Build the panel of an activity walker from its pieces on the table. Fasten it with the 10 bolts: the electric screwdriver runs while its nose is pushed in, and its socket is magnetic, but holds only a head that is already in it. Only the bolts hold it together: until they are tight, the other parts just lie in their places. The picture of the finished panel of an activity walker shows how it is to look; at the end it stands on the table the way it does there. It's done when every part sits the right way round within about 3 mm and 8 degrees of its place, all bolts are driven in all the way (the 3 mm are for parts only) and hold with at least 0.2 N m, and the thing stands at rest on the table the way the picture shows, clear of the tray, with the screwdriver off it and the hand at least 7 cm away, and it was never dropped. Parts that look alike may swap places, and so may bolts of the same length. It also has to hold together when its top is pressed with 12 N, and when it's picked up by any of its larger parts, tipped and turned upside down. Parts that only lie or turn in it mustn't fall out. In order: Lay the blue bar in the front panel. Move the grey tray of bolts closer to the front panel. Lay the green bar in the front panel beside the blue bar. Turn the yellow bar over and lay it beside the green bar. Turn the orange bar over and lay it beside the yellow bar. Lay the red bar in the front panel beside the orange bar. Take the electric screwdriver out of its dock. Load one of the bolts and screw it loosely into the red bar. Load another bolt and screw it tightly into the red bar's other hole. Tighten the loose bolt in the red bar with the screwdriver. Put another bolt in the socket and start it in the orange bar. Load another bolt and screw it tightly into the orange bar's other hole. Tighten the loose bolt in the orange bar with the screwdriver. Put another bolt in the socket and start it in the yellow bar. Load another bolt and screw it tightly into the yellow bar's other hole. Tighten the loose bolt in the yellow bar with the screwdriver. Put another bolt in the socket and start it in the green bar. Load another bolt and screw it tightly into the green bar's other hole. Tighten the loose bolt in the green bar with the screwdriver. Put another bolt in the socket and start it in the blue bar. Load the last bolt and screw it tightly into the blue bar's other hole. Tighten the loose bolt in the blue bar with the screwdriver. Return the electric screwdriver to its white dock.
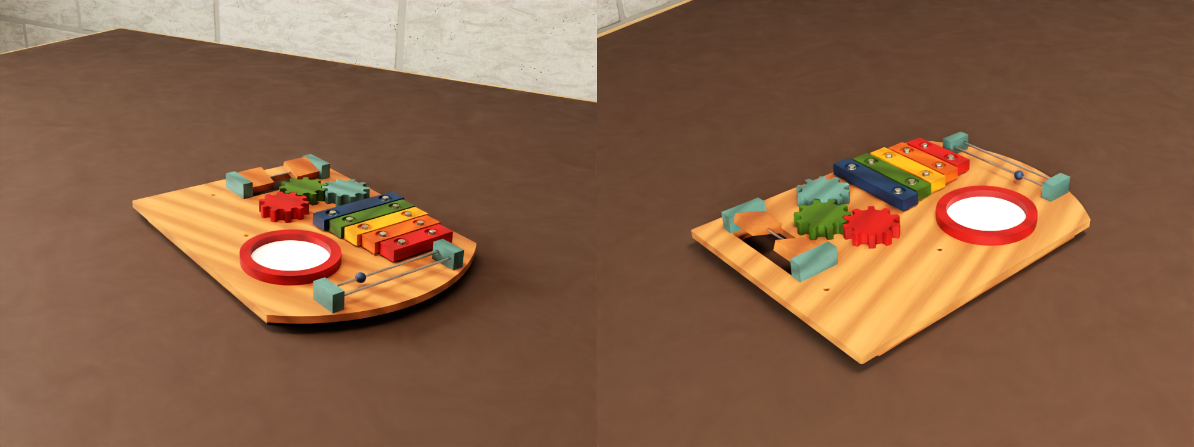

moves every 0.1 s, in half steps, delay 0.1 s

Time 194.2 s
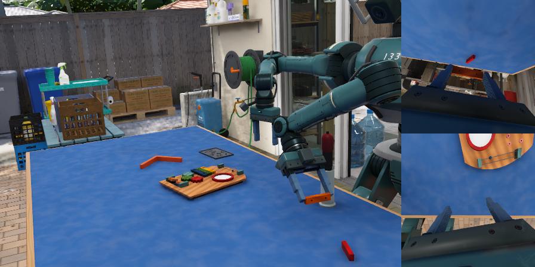C514 R554599605500600500441501581081e574534676 L568607489519570432596500527070e601534476

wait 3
B500498500
B500495500
B500491500
B500487500
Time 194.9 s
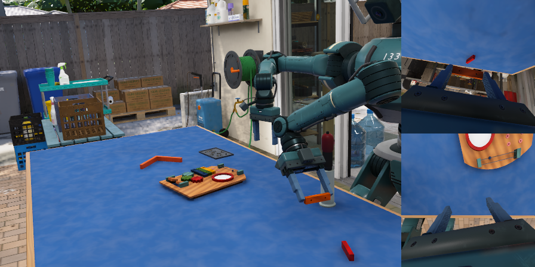C514 R553599605500600500441500581081e574533677 L567607490519571432596500527070e600534477

B500484500
B500480500
B500477500
B500474500
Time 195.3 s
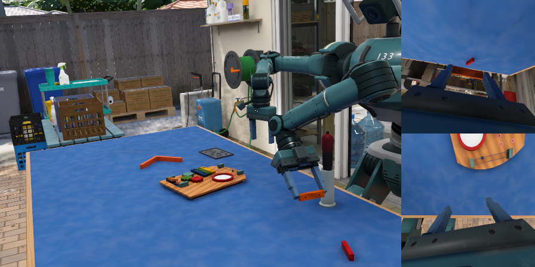C514 R551599611500600500441500581081e571534683 L565607496519571432596500527070e598534482

B500471500
B500469500
B500467500
B500464500
